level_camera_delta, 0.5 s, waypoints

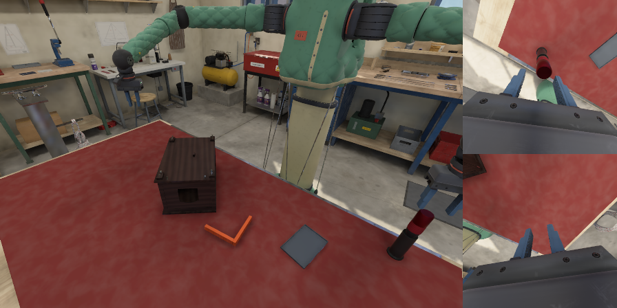R -490 391 1027, 0 100 0, -100 0 -8, 30. L 570 440 396, -1 100 0, -94 -1 35, 56. Base. Camera 1434, 1 56 83, 100 -1 0

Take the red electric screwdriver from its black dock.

R500501500500500500500 L491600501 B500500500
